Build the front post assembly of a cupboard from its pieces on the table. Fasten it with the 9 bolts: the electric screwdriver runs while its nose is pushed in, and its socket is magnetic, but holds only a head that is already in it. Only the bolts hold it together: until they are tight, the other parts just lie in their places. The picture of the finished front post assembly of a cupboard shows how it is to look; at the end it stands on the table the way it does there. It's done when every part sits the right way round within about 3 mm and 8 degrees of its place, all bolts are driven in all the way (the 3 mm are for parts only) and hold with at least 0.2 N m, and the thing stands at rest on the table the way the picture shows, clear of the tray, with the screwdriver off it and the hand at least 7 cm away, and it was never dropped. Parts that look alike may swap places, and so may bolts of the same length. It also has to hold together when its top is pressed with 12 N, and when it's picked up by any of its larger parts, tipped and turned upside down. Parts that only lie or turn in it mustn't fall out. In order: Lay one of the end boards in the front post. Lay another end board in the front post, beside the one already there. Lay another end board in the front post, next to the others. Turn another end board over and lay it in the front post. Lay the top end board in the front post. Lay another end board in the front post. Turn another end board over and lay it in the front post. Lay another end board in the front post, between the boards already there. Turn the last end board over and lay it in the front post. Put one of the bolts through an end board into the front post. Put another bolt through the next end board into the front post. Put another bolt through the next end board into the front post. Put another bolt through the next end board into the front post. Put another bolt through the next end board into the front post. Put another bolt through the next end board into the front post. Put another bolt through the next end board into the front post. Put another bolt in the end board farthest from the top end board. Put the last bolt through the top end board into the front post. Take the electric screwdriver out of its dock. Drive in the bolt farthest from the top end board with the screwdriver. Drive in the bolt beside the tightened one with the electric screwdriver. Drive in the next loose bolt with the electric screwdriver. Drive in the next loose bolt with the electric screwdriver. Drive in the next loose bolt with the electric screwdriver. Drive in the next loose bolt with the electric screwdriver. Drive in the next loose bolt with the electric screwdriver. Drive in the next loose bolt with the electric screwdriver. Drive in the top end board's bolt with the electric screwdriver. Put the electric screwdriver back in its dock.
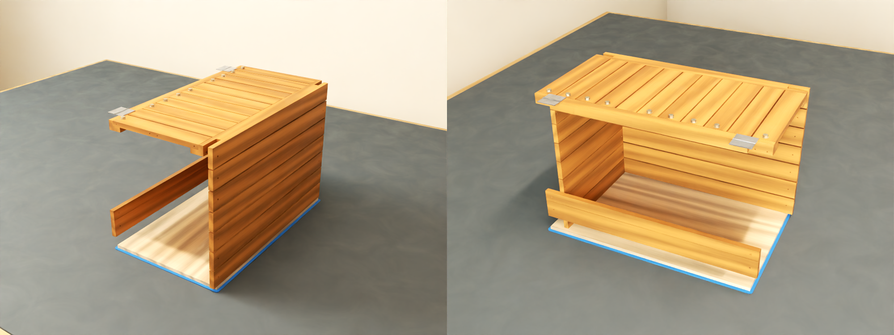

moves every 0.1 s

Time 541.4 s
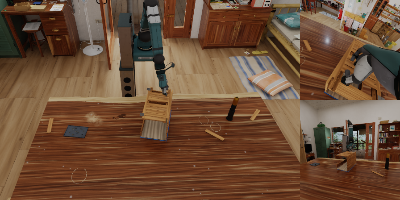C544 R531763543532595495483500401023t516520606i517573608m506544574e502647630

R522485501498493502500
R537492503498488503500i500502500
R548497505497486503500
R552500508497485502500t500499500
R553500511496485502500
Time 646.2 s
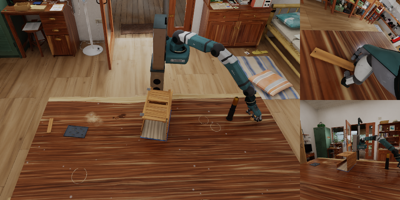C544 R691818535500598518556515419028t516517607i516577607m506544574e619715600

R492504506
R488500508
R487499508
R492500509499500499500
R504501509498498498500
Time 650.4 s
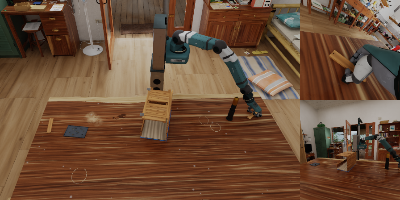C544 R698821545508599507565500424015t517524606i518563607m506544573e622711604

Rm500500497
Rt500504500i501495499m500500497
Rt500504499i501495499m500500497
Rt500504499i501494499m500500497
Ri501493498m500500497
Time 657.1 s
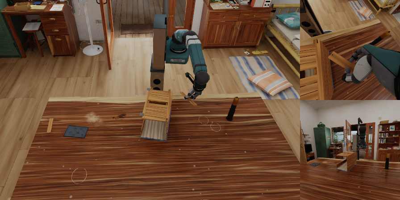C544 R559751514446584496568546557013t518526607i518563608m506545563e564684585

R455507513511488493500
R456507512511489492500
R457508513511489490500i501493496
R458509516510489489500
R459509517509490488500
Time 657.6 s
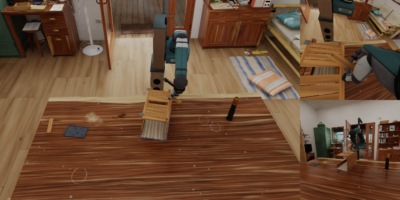C544 R535755522463593503559521578013t518526607i518563608m506545563e550687583

R461507517508492488500
R467506515506494489500
R474505513505495491500
R482504510504496493500
R489503507502497495500t499503498
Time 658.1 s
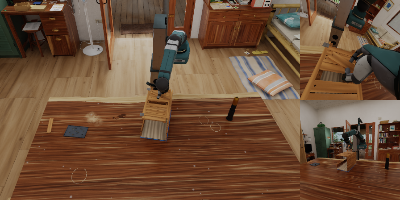C544 R518759530481598509551502586013t518526607i518563608m506545563e539691584

R495502504
hold
hold
R501500499501500500500
Ri501493497
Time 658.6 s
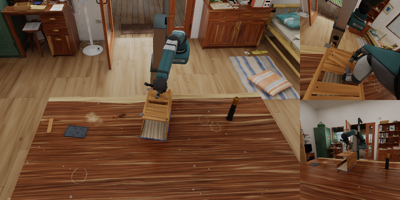C544 R517759531483598510550500586013t517526607i518563608m506545563e538691584

hold
R501499501
hold
hold
B497500503
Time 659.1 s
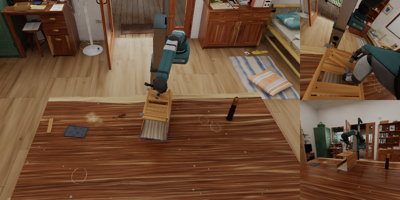C544 R517759531483598510550500586013t517526607i518563608m506545563e538691584

R505500499500499500500 B487500513
R512500498500497500500 B472499526
R518500498500496500500 B459499537
R520500500500495500500 B449498545
R519500501499495500500 B442498553
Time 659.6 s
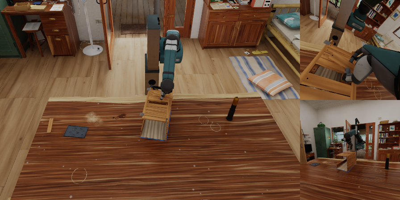C544 R524759529481598507535500594013t517526607i518563608m506545563e535690584

R516500502500496500500 B440497557
R510500502 B441497557
R505500500500499500500 B447498551
R496500498 B456499541
R488500497500502500500 B469499531
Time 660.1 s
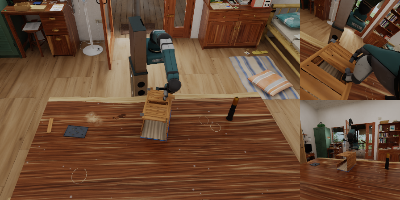C544 R524759528480598503513500599013t517526607i518563608m506545563e524688584

R483500495500504500500 B483500519
R480500494500505500500
R479500495500505500500
R484499497500504500500
R492500498
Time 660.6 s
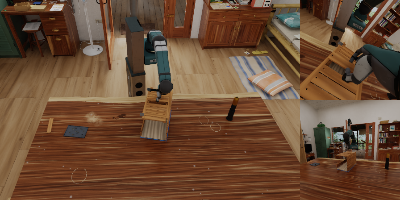C544 R514759525481598504518500598013t517526607i518563608m506545563e515691582

R498500499
R500500500
hold
R499500500
R499500500500501501500
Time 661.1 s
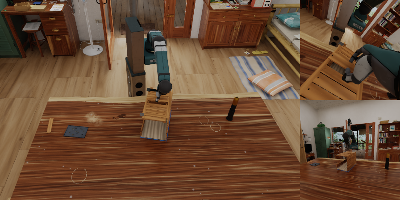C544 R513759525481598504518500598013t517526607i518563608m506545563e515691582

hold
R500500500500499500500
R501500500500499499500
hold
hold
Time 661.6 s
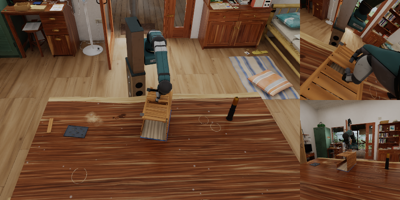C544 R513759525481598504518500598013t517526607i518563608m506545563e515692582

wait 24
R500502500
R502508499
R503512499500500501500
R503512499
R501509499
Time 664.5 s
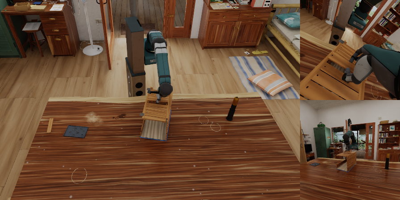C544 R514763525480598504518500598013t517526607i518563608m506545563e516694581

R500507500
R500506500
R500506500
R499505500
R499505501
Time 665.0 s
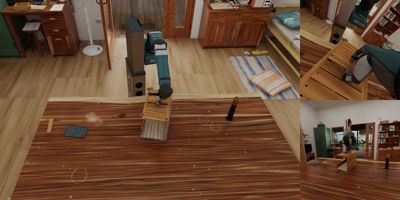C544 R514767524480598504518500598013t517526607i518563608m506545563e516696580

R500506501
R501506501
R501504501
R500502501
hold
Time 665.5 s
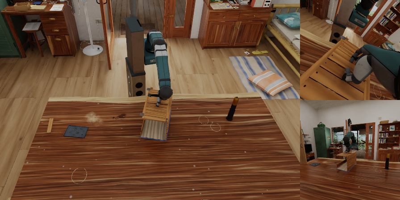C544 R515769525480598504518500598013t517526607i518563608m506545563e516696580

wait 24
R499500499
hold
hold
hold
hold
hold
hold
hold
hold
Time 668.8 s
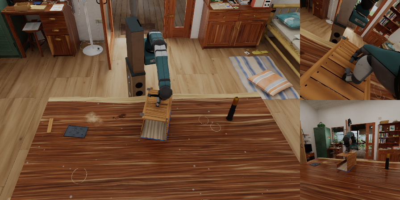C544 R514769525480598504518500598013t517526607i518563608m506545563e516696580

hold
hold
hold
hold
Rt499503497
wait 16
Rt499501499i500496498
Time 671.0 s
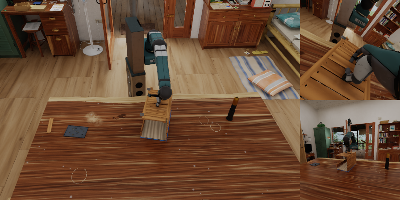C544 R514769525480598504518500598013t517526606i518563608m506545563e516696580

Rt500501500i500499500
R500500500500500500500t500498500i500502500
Rt500496500i500504500
R500497500t500498500i500501500
R500492500t499495500i499508500m500499504
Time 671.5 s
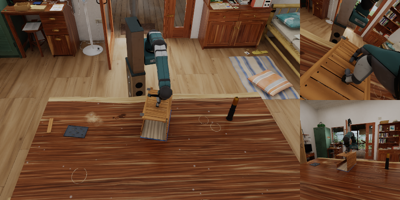C544 R514769525480598504518500598017t517523607i518566608m506545563e516696580

R500488500t500497500i499508500m500498507
R500487500i499507499m500498507
R500490500m500500506
Rm500501505
hold
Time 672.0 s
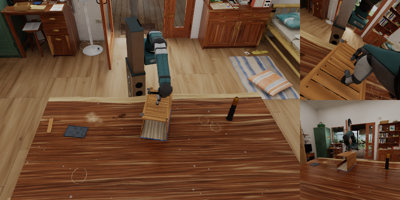C544 R514764525480598504518500598024t517520607i517574608m506543572e516694581

R500500500
hold
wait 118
R500494500
R501485500499502501500
R503483497497505504500
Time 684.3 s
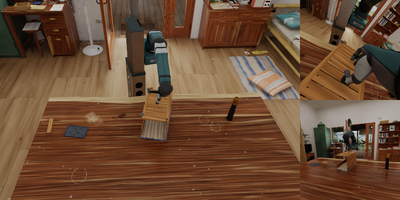C544 R514761524479598503519501598024t517520607i517574608m506544574e516693581

R506488494494508507500
R509494491492511509500
R510497491492513509500
R510499491492513509500
R510501490491514509500
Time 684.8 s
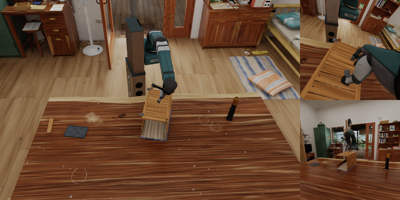C544 R518757520464593497537517591024t517520607i517574608m506544574e519693582

R510501490491514508500
R510501490491514507500
R510501491491515507500
R510501491491515507500t499499500i499501500
R510501491491515506500
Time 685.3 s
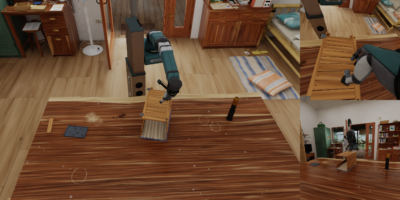C544 R523758514450586494556537574024t517520607i517574608m506544574e522694581

R510502491492515505500
R510502491492515505500
R510501490491516504500
R510501490491516504500
R509501490492516503500
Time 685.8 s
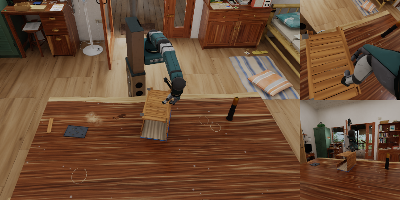C544 R528758509441581498570553548025t516519607i516575608m506544574e524697581

R509501489492516503500
R509500490492516502500t500499500
R509500492492516502500
R510499491492517501500
R510499491492517501500
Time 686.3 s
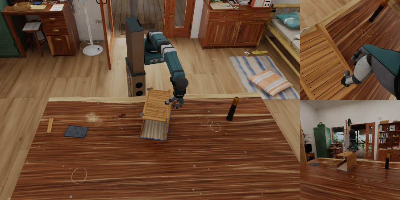C544 R533758505438578506578561517026t516518607i516575608m506544574e526700580

R510500491493517500500i500501500
R510499491493517500500
R510500490492517499500
R510501490492516499500
R510500492493516499500
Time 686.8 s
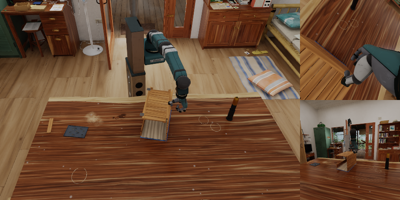C544 R539759500441579515578561483027t516518607i516576608m506544574e527701580

R510500492493517498500
R510500492493517498500
R510499492493517497500
R510499492493517497500t500499500i500501500
R510500492494517496500
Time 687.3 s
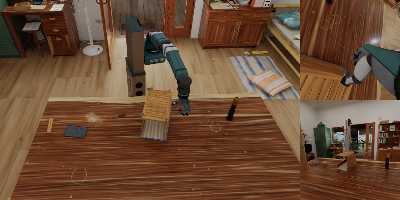C544 R544759496451584522570554452027t516518607i516576608m506544574e528698581

R510500492494517496500
R511500492494516495500
R511499493494516495500
R511500493494517494500
R510500493494517494500
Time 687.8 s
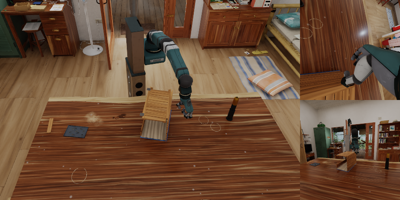C544 R551759492466590526554542427028t516517607i516577608m506544574e528694583

R509500493494516494500
R509500493494516493500
R510499493494516493500
R511499493495516492500
R511499493495516492500
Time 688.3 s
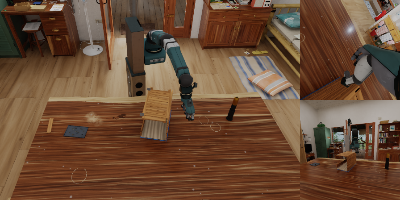C544 R556759488486596524534528410028t516517607i516577608m506544574e529689585

R510499494495515491500t500499500i500501500
R509500495495514492500
R508500495495513492500
R507501496497511493500
R506500497498508495500
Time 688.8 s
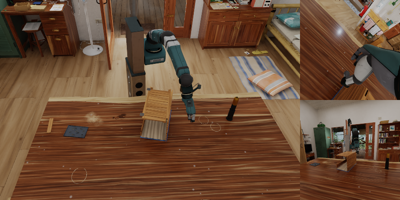C544 R562759484505598517513517402029t516516607i516577608m506544574e529685587

R504500498498505497500
hold
hold
R500500500500500500500
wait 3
B499500498
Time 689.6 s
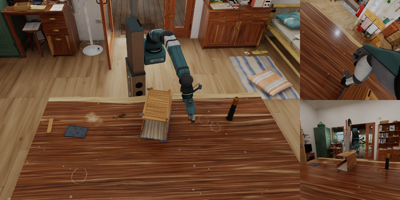C544 R563759484509598515509515401029t516516607i516577608m506544574e529685587

R496500499 B495500492
R489499496500502500500 B488500483
R480499492500503500500 B480500473
R475500491500504500500 B473501464
R474500492500504500500 B468501455
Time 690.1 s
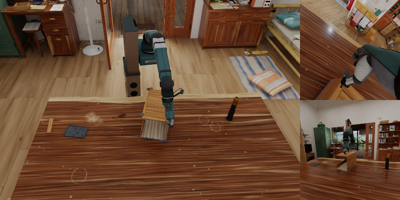C544 R526759473511598514494515401029t516516607i516577608m506544574e512686582

R475500493500504500500 B462501448
R475500494500504500500 B457502440
R474500495500504500500 B453503431
R474499497500504500500 B450503426
R480499500500503500500 B447503424
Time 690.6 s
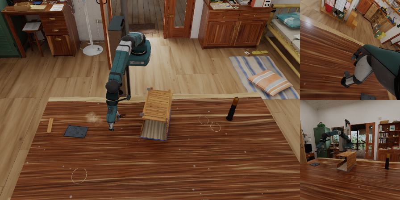C544 R443759468515598510464515408029t516516607i516577608m506544574e465688576

R485500501500502500500 B446504420
R488500501499502500500 B445504418
R493499502 B446504420
R500499502 B448504424
R505499500500499500500 B451504427
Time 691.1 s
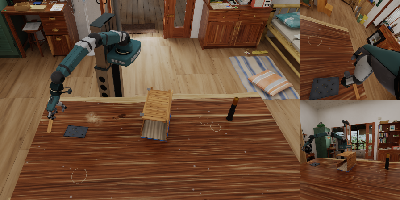C544 R357759489517598504436515424029t516516607i516577608m506544574e412689585

R510500497 B454503433
R512500496500498500500 B458503440
R517499494500497500500 B463502447
R519499492500497500500 B469502455
R521499490500496500500 B476501464
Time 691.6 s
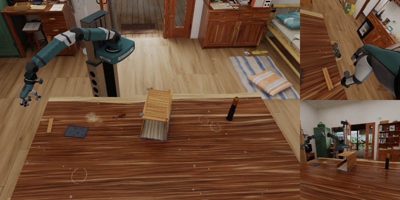C544 R313759514518598502425515436029t516516607i516577608m506544574e380687601

R523500488500496500500 B483501475
R527500485500496500500 B490501485
R527500485500495500500
R524500487500496500500
R518500491500497500500
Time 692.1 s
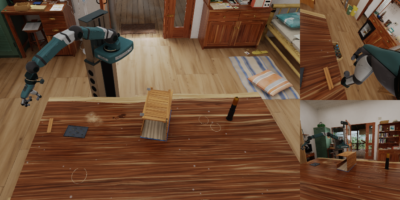C544 R318759512518598503428515432029t516516607i516577608m506544574e378685602

R509499495
hold
R502500499
R503500499
R502500499
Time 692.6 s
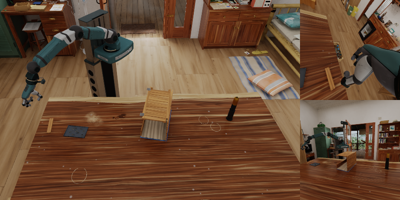C544 R319759511518598502428515432029t516516607i516577608m506544574e379684602

R502500499500499500500
hold
R500500500500500500500
R499500501
hold
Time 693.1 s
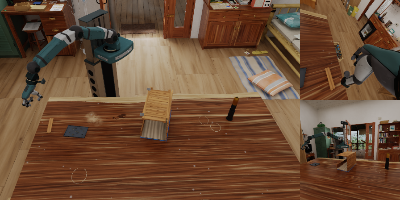C544 R319759511518598503429515432029t516516607i516577608m506544574e379684602

hold
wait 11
R500502500
R501511500
R503521499
R505533499500499500500
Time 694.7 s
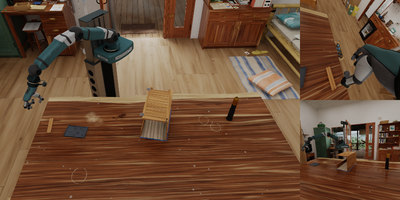C544 R320765511518598503429515431029t516516607i516577608m506544574e378686601

R505542498
R505550498
R504552498500499500500
R505553497
R506552496499499501500
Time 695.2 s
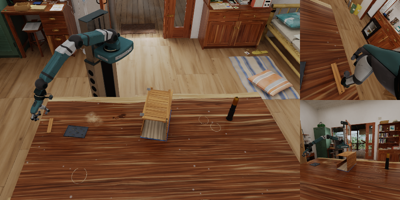C544 R322793509518598504430515430029t516516607i516577608m506544574e377698596

R506551496499499501500
R505548497
R505540498500499500500
R505531500
R503521499
